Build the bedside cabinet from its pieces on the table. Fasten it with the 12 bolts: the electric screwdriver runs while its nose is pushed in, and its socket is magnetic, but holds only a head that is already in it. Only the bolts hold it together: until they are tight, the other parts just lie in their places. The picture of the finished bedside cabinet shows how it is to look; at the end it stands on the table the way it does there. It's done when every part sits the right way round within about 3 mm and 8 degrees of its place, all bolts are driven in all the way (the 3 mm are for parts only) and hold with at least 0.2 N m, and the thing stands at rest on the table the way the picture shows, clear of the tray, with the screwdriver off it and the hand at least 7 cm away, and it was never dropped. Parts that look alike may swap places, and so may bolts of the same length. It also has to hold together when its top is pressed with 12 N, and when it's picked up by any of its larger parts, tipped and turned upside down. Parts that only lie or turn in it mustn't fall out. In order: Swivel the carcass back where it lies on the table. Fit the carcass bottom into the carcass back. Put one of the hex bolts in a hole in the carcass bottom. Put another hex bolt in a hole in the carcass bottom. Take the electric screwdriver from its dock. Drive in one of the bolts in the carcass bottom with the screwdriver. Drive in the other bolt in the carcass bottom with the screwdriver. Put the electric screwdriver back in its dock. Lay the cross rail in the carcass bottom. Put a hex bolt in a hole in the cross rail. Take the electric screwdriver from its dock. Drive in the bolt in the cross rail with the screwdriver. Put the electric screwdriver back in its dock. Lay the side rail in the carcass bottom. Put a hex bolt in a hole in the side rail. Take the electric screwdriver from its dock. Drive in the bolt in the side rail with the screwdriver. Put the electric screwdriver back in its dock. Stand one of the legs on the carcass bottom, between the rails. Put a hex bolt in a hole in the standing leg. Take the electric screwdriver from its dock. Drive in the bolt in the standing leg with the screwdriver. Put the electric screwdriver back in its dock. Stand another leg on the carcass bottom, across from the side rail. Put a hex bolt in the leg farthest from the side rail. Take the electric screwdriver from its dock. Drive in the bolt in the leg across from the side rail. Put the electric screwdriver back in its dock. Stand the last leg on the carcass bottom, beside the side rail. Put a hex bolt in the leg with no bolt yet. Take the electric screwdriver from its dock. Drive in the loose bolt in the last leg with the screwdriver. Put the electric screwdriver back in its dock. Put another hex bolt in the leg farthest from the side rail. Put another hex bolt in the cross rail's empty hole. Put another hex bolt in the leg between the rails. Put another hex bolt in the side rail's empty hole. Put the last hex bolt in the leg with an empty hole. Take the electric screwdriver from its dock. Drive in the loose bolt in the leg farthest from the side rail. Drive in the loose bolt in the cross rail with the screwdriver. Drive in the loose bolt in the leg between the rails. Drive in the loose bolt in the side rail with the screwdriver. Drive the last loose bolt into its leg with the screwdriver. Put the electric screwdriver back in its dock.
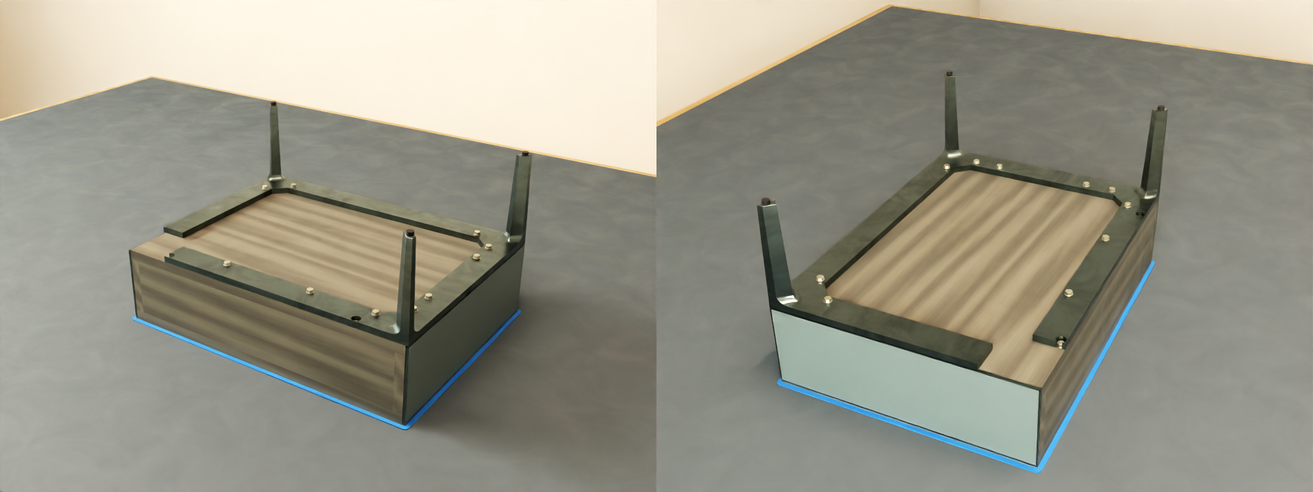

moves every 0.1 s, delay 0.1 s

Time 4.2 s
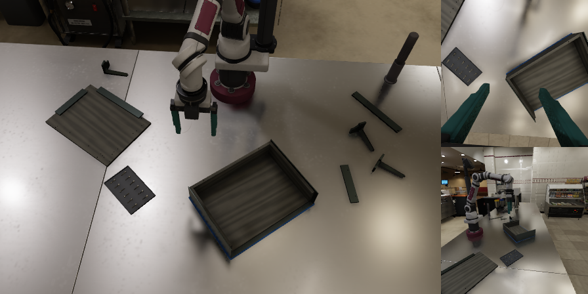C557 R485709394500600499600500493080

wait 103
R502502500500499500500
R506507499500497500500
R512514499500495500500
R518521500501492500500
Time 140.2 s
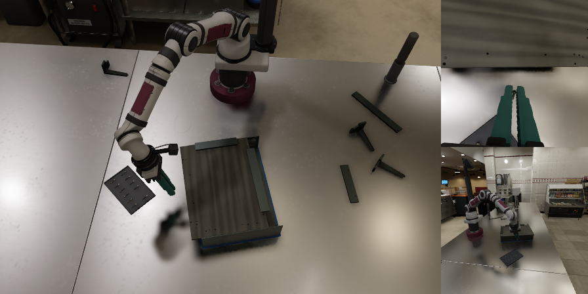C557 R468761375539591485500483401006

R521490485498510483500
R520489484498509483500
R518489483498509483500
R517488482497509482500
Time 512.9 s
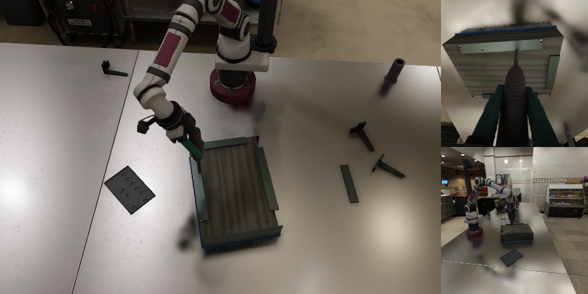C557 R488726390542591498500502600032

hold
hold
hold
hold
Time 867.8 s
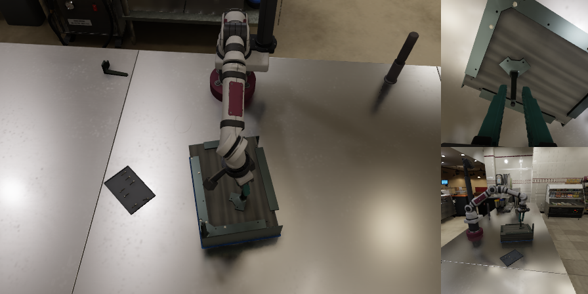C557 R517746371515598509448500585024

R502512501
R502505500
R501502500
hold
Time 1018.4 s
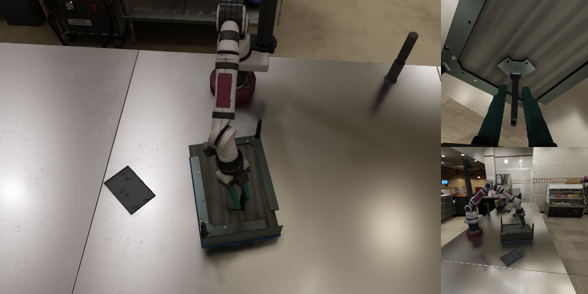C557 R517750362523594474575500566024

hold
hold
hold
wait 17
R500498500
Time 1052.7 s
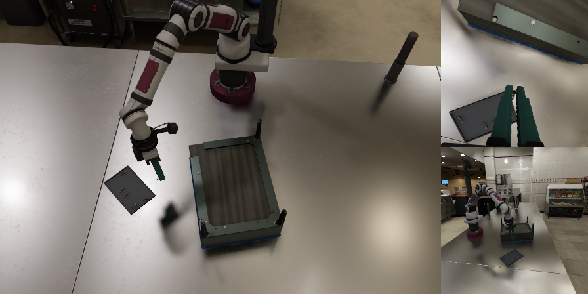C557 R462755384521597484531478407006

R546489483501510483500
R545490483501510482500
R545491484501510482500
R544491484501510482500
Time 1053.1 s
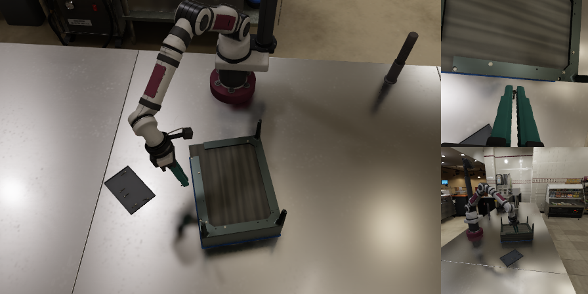C557 R481750377540590481512475404006

R544490482502509482500
R543490480502509482500
R543491480501509482500
R541493480501509482500
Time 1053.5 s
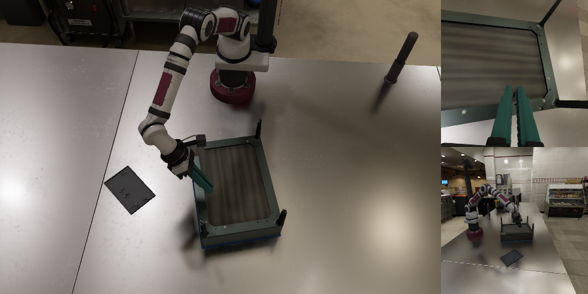C557 R499746370558578478493478403006

R539494481502508481500
R537496483502508481500
R537497484502507482500
R538499484502507482500
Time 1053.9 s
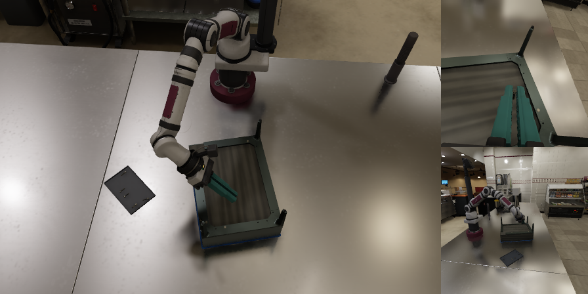C557 R513744363572564473479484404006

R537502483503507481500
R533506484503506482500
R527511486502505484500
R520514490501505487500
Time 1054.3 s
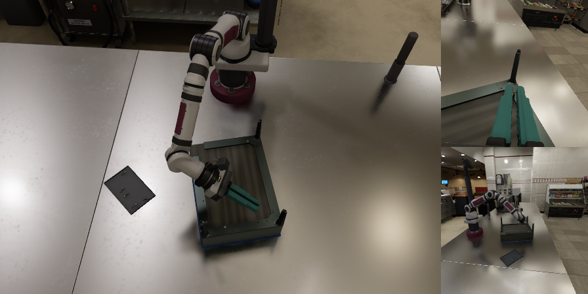C557 R530745356584544469467496406006

R512515493501504491500
R507514496501502495500
R503511498
R501507499
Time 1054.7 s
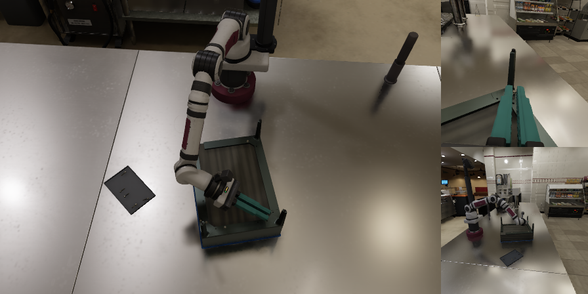C557 R535751353588534466463502407006

hold
hold
hold
hold
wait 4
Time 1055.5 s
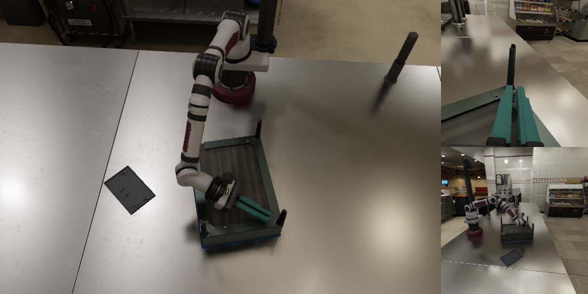C557 R535752353587534466463501407006

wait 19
R500501499
R500502499
R500504499
R499504500
R499503500
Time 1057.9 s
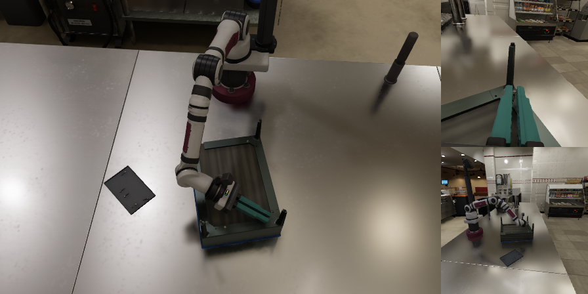C557 R535753353588534466463501407006

R500502500
R501502500
R501503500
R500500500500500500500
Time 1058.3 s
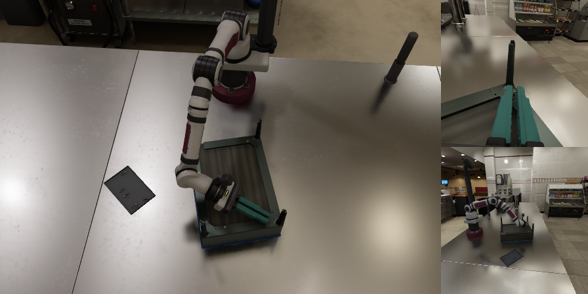C557 R535753353588534466463501407006

hold
hold
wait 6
R501499501
R501498501
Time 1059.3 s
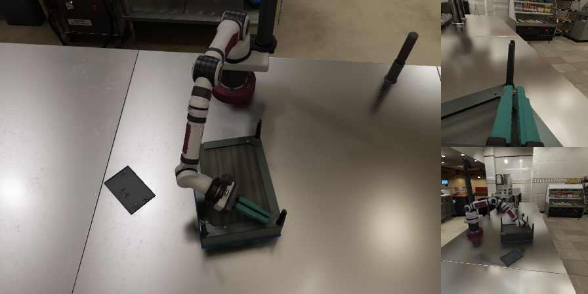C557 R534753353588534466463501407006

R500497501
hold
R500500500
R501502500
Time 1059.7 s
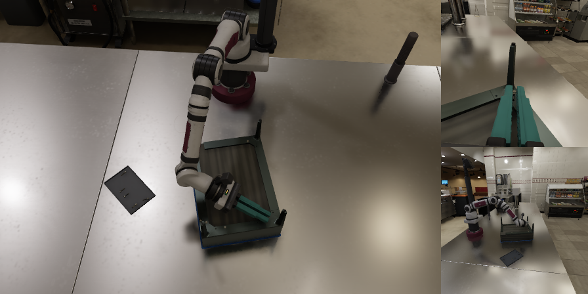C557 R535752353588534466463501407006

R501503500
hold
R500502500
hold
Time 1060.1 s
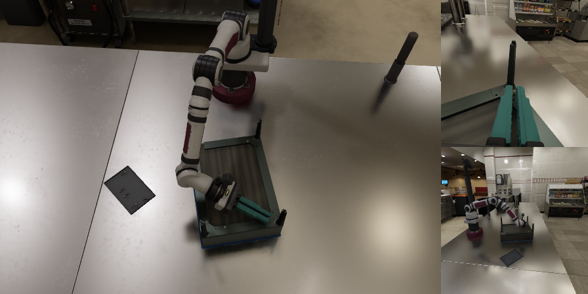C557 R535753353588534466463501407006

R499502501
hold
hold
R501501500
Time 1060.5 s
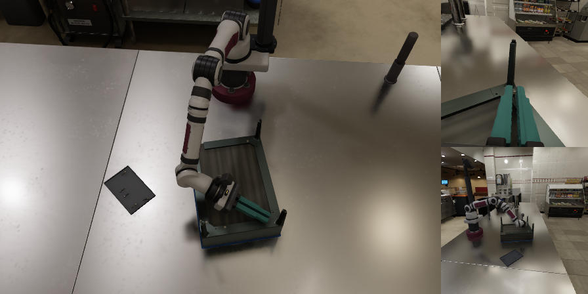C557 R535754353588534465463501407006

R501501500
R500502500
R500504501
R500504501
R501504501
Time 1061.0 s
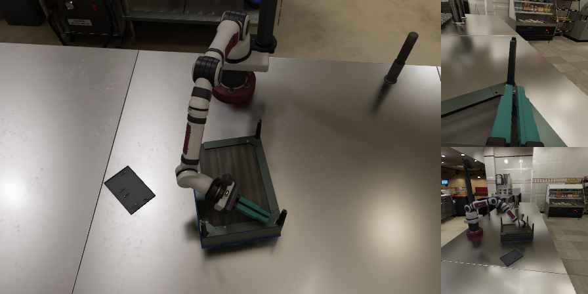C557 R535755353588534465463501407006

hold
hold
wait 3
R500501501500500500514
R500501501500500500507
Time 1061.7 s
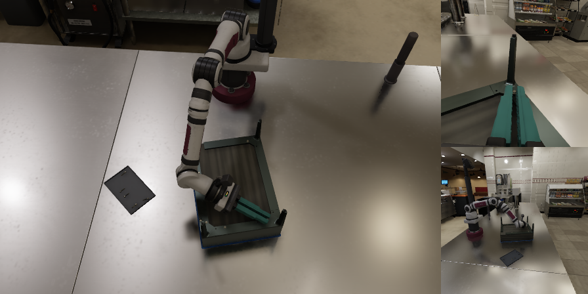C557 R535755353587534465463501407006

hold
hold
hold
hold
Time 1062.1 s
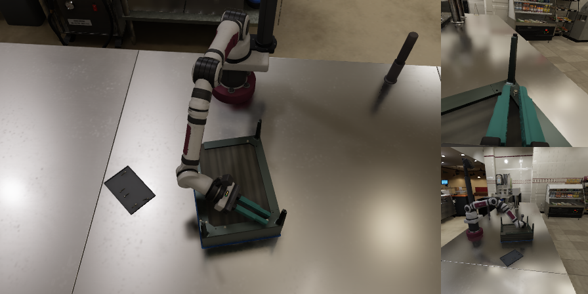C557 R535756353587534465463501407013

hold
hold
hold
hold
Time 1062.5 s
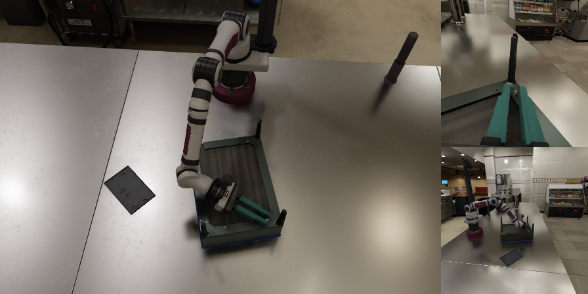C557 R535756353587534465463501407013

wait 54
R500498500
R500495500
R499491499
R500484499
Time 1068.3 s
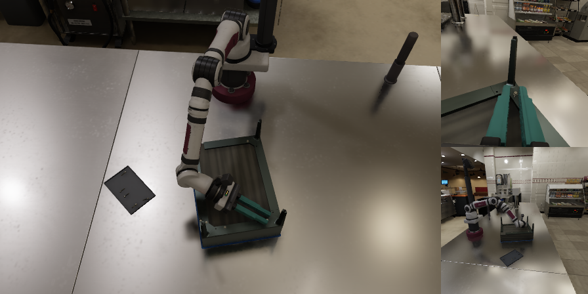C557 R534754353587534465463501407013

R502476500500499500500
R504467502500498501500
R509461504500497502500
R516457505500494503500
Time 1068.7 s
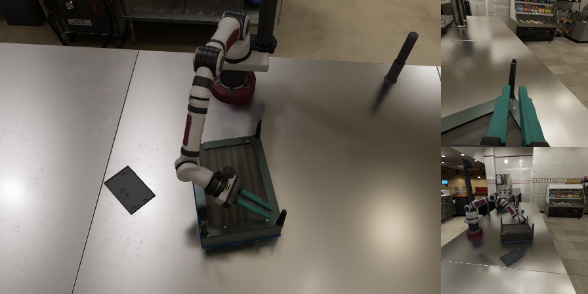C557 R536741354587535467464500407013

R525458508499491504500
R533461512498488505500
R539465516498486506500
R542469519498485507500
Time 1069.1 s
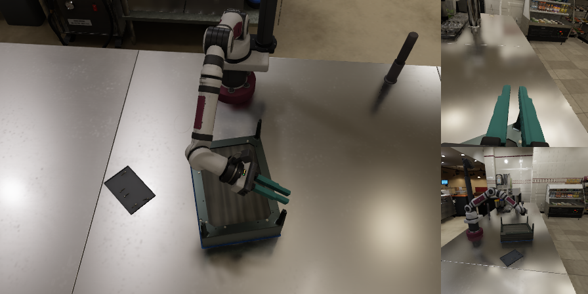C557 R549725359589542480479496402013

R543472521497484507500
R543474524497483507500
R543475527497483508500
R541476529496483508500
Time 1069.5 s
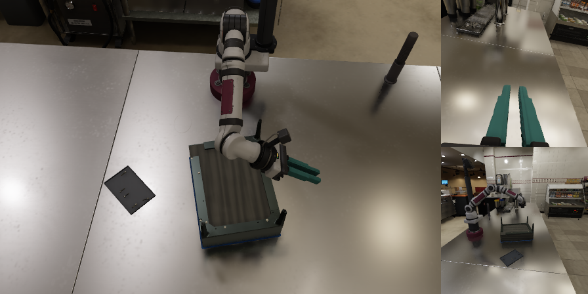C557 R567713369586552498503491400013

R539478530495483507500
R538480530495482507500
R536482530495482507500
R534484530495482507500
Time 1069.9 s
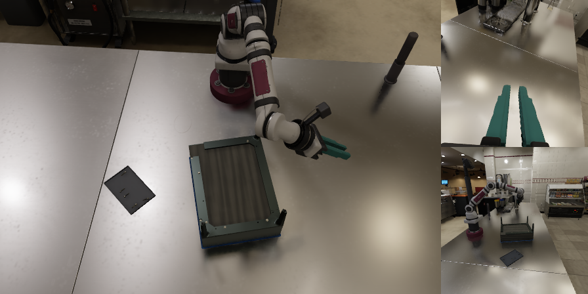C557 R583705381578561514529485405013

R533485530494483507500
R532487530493483507500
R530488530493483506500
R529490531494482506500
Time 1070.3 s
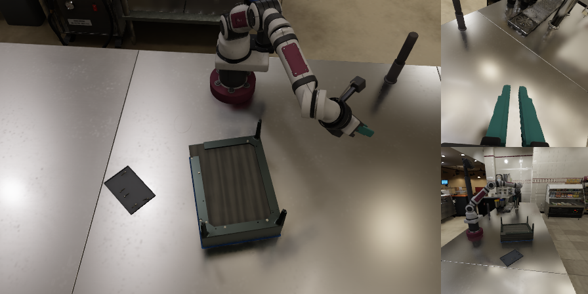C557 R595700392567570524550481415013

R528491532493482506539
R527494532492483506500
R526496532492483505500
R525497532493483505500
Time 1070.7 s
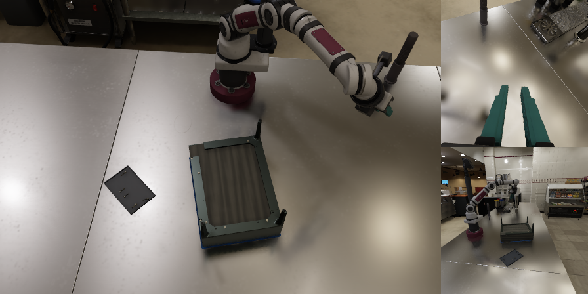C557 R606697405553579531571478433027

R524498532492483504500
R522497532492483504500
R519497531491483504500
R518499530491484503500
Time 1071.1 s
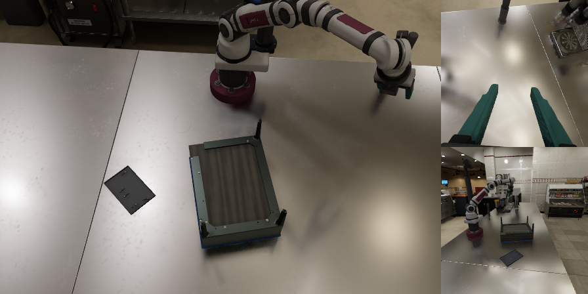C557 R616695419539586532586477455052

R518500529491484503500
R519499529491483503500
R520499530491483503500
R520499530490483502500
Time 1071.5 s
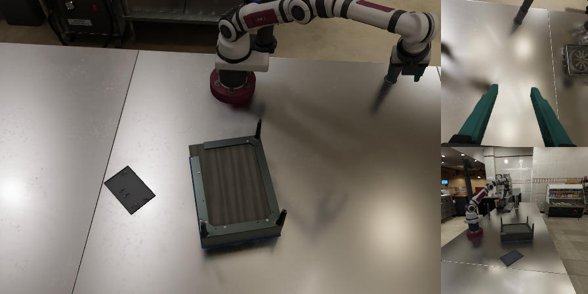C557 R625695432527593527596477484052

R519499531490483501500
R517498532490483501500
R517499532490484501500
R518502531490484500500
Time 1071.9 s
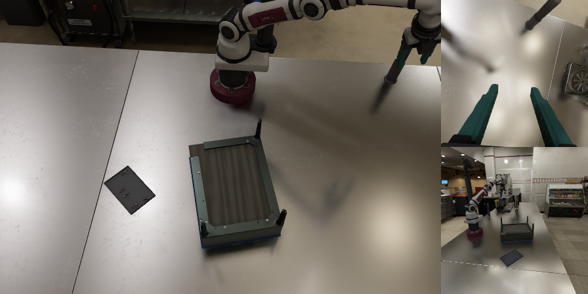C557 R632695446519597518597479511052

R519503532490483500500
R517503533490483499500
R516504534490484499500
R515505534490484498500
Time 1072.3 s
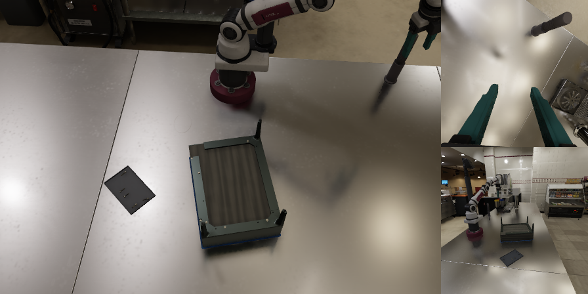C557 R638696457516598509592482534052

R515507534490483498500
R514510536490483497500
R515512537490484497500
R514515537491484496500
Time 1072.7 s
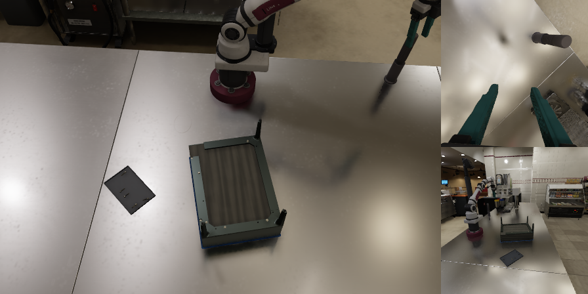C557 R645701474519598497579487560052

R513518537491484496500
R512520539491484496500
R511522540491483495500
R510523541491483495500
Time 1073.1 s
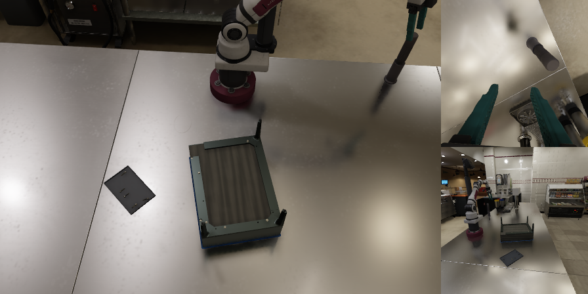C557 R650708488524596489564492576052

R510525540491485495500
R509530536492486495500
R509533528494489495500
R509532517497492497500
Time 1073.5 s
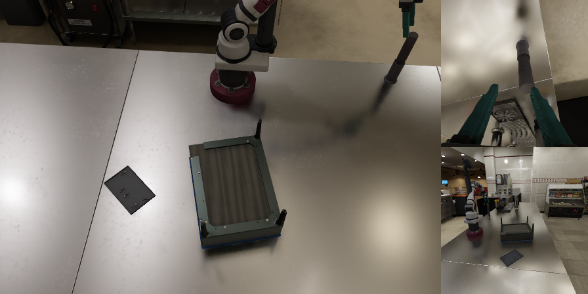C557 R655721505535592483545500589052

R509527509499495498500
R507520503
R505512500
R503505498500500500500
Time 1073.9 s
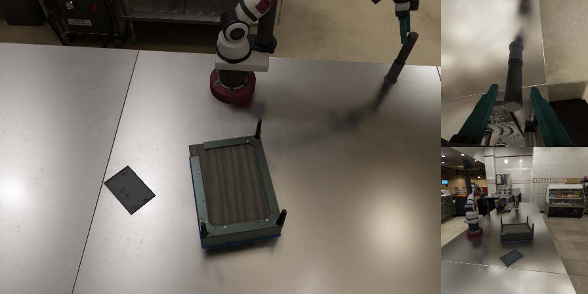C557 R658730507537591483541500591052

R501501499
hold
hold
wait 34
R502505499
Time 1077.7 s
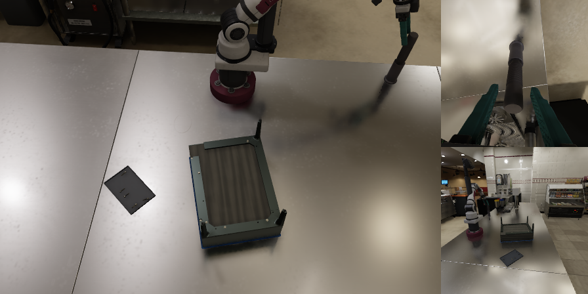C557 R658730507537591483541500591052

R504511498
R508521497
R512530496
R513532496
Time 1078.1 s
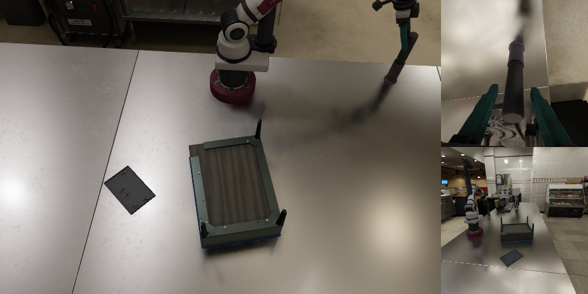C557 R661738506537591483541501591052

R512528496
R508520497
R505511498
R503504499
